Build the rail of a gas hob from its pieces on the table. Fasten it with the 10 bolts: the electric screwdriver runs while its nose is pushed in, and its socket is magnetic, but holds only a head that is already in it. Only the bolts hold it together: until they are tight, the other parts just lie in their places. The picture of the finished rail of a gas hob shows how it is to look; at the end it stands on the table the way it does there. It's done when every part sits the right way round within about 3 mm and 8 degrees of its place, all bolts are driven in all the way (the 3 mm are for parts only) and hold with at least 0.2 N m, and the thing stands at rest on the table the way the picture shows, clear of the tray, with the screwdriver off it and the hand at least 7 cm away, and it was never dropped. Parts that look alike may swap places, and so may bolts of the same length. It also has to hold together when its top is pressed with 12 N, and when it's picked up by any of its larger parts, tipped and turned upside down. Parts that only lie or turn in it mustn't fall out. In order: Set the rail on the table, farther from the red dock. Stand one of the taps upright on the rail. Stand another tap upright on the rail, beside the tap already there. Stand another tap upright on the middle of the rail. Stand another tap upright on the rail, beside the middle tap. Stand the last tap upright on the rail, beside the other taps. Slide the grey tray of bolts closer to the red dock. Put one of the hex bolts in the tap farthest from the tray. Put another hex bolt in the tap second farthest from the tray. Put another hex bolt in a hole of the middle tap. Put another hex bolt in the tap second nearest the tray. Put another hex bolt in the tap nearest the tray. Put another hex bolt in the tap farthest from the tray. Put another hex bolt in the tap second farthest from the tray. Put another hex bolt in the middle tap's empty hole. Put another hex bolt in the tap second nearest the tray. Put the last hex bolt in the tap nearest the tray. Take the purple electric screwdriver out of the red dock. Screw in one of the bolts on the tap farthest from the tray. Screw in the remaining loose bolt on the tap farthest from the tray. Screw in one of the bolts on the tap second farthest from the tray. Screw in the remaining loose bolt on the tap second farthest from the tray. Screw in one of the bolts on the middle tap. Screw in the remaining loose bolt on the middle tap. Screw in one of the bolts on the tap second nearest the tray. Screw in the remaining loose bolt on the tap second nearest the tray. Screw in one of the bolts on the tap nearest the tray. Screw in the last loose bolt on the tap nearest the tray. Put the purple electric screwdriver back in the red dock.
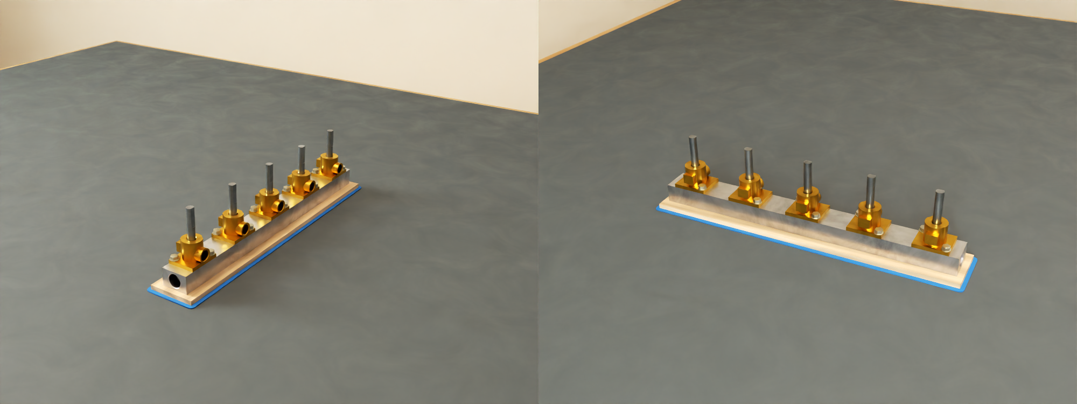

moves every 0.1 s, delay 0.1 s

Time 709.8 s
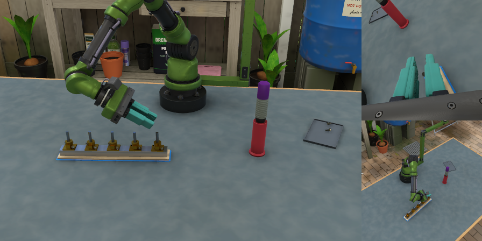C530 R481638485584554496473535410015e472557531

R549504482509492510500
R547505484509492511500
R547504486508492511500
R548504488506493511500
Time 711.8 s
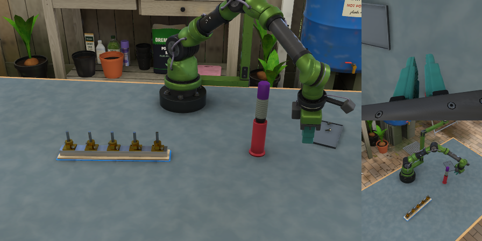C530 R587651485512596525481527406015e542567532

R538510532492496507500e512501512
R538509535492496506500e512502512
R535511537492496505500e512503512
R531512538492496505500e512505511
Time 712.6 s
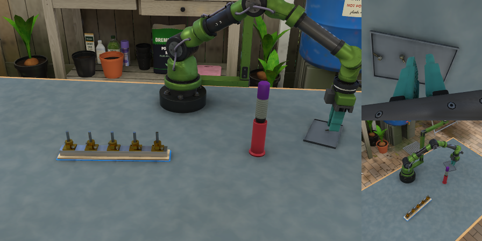C530 R615661515495600503489502401015e553570542

R510506516
R505504509499500500500e502503499
R502501504
R500500501
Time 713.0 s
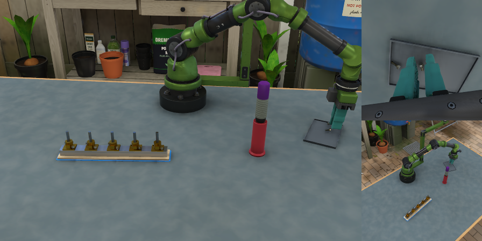C530 R618663521494600500490500401015e555572542

hold
hold
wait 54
R499502501
R499505502e499503495
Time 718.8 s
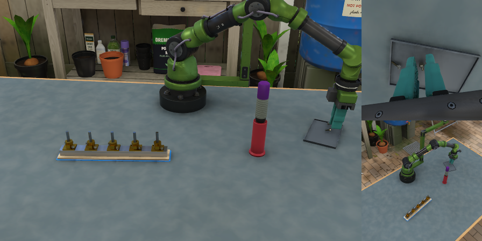C530 R618663521494600500490500401015e555572542

R498508501
R498510500501500501500
R499508501e500506494
R500505501500500500500
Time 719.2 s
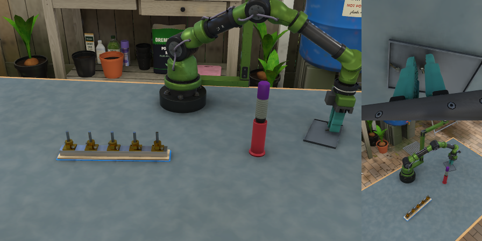C530 R618667522493600501490500401015e555573540

R500502500
hold
R500500500500500500485
hold
hold
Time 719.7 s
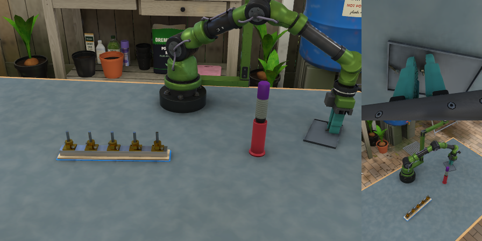C530 R618667522493600501490500401015e554574539

hold
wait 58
R500497500
R500494499e496499495
R499489499501500499500
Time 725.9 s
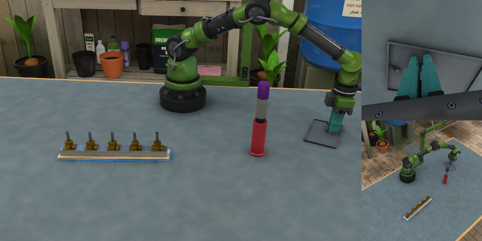C530 R618667522493600501490500401008e554574539

R496484498e489492494
R492476499503501498500
R486470498505502498500
R479466498507503496500
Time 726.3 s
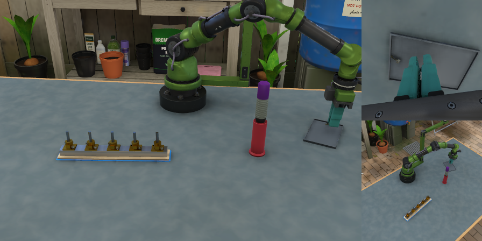C530 R616660521495600503489502401008e550570536

R472465498508504495500
R467466499509504495500
R462468501510504495500
R458471501510504494500
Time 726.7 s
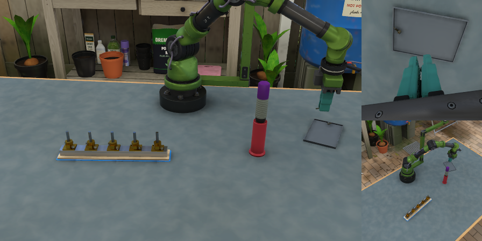C530 R605645521503599514485514402008e535558536

R455473501509504493500
R453477501509504493500
R451482501509505492500
R450485502509505491500
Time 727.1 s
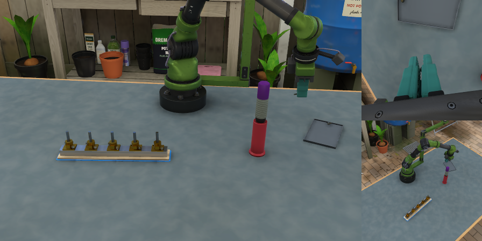C530 R586634521514595526481529406008e516547541

R450488502508504491500
R449490502506504490500
R448493502505505489500
R449496500504506488500
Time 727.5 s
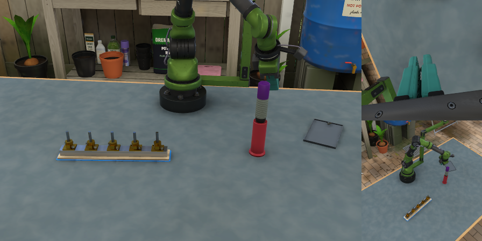C530 R564628522530589534480541411008e503540554

R450498499502506487500
R450499499500506486500
R450499499498507486500
R450500498495508485500
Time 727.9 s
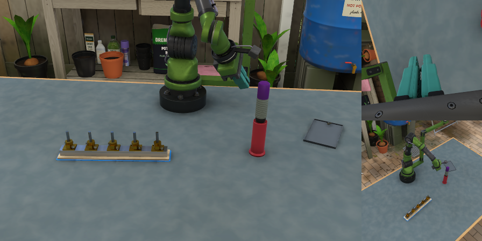C530 R542627522550580533480547414008e499537566

R450501497493508485500
R452502495491508486500
R454502493489509487500
R456504493487510489500
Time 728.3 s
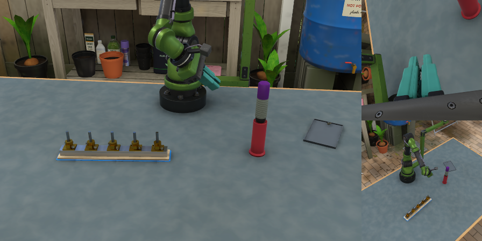C530 R521627520570569518480543412008e496537568

R457507493486510490500
R457510491485510491500
R457511489485511492500
R456513488485511494500
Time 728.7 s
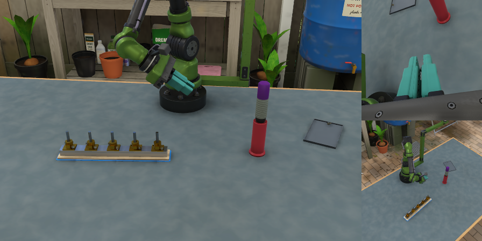C530 R503630517581558493472528408008e488539563

R456515487485511494500
R455516484485511494500
R455517481486511495500
R459519479487509495500
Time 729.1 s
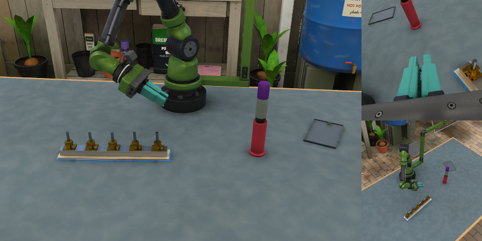C530 R483636511583545468459511410008e471545555

R463520479489508494500
R469521479492507495500e467531481
R474521479494505496500
R482520480496503497500
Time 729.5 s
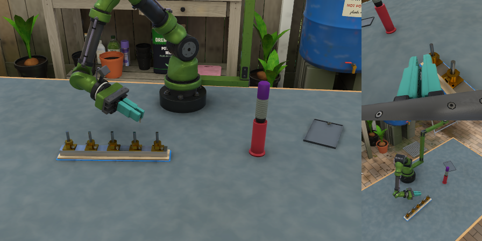C530 R467644502581531451448501414008e453558549

R489518483
R495516487
R499513491
R501510494
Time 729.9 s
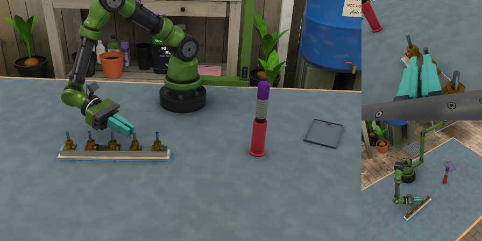C530 R461652495581527448446499416008e446568543

R502506496
R502503498
hold
hold
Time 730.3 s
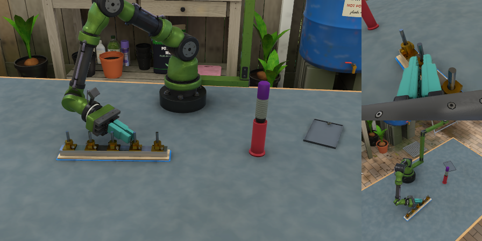C530 R462655493581527448446499416008e445570541

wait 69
R500501500
R500502500
R500502500
hold
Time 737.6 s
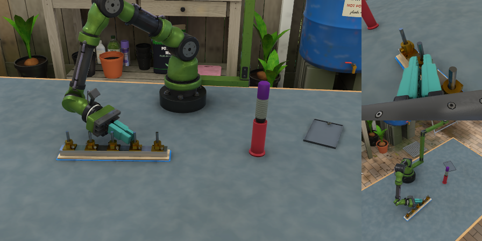C530 R462656493581527448446499416008e445570541

R500501500
R501501500
R501501499
hold
hold
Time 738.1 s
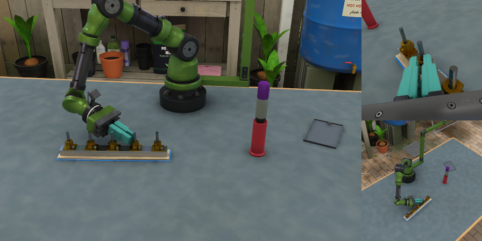C530 R462656493581528448446499416008e445570541

hold
R500500500
R500501500
R500502500
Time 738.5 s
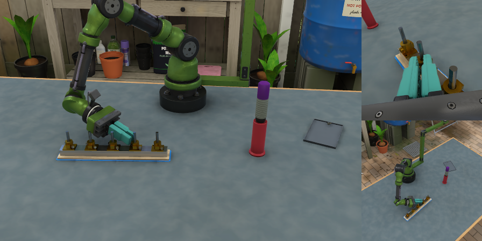C530 R462656493581528448446499416008e445570541

hold
hold
hold
hold
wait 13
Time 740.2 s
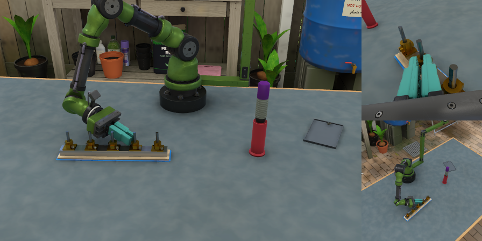C530 R462657493581528448446499416008e445571541

hold
hold
hold
hold
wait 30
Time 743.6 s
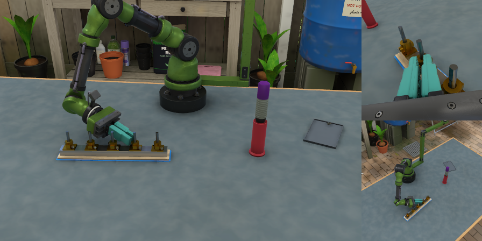C530 R462657493581528448446499416008e445571541

R500500500500500500515
R500500500500500500504
R499499501
R498497501
R497494502499500500500
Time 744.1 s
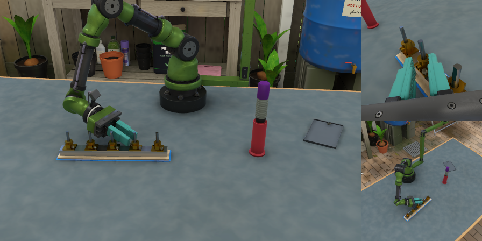C530 R462656493581527448446499416020e445571541

R500490507498499501500
R505487511496497505500
R510484515494495508500
R517482518491492512500
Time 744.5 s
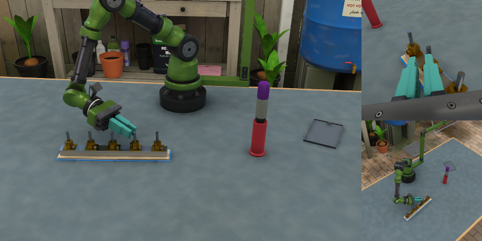C530 R463652497581529449449493414012e446567544

R525482520488488516500
R533482520486483518500
R539482520486480517500
R542484518487478516500
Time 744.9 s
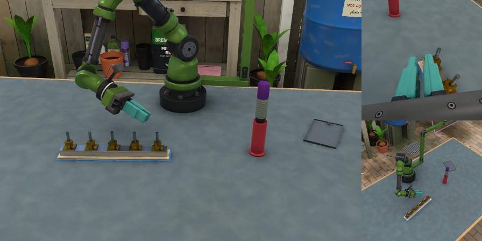C530 R475644505582540459471467410012e457554550

R544487515488476516500
R544490513488474515500
R544491513489472513500
R544491513490472511500
